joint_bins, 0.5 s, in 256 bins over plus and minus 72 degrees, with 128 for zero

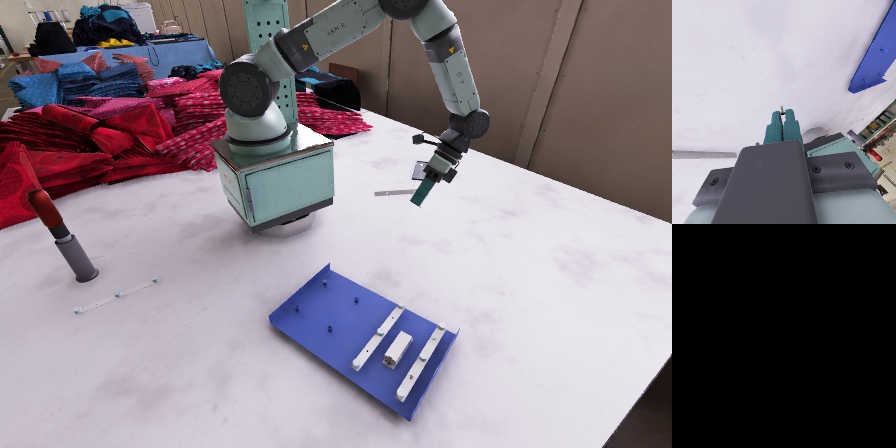R joints -55 57 2 95 -15 60 40, 261 276 93, -11 -53 -84, 49 -77 41, 6. Camera 772 -308 553, -69 44 -58, 56 83 -3

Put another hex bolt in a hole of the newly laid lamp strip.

144 132 124 128 114 137 96 11
